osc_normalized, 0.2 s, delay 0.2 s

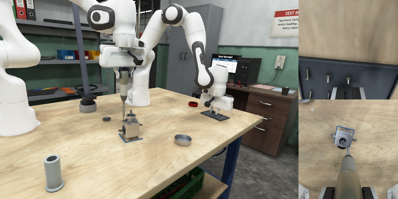R 398 -2 278, 0 0 -100, 0 -100 0, 37. L 512 588 28, 0 0 -100, -100 2 0, 10. Camera 1004 -402 389, -71 64 -28, 66 75 5

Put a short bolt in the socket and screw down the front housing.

[0.005, 0.000, -0.020, 0.000, 0.000, 0.000, 1.00, 0.002, -0.001, -0.020, 0.000, 0.000, 0.000, 0.75]
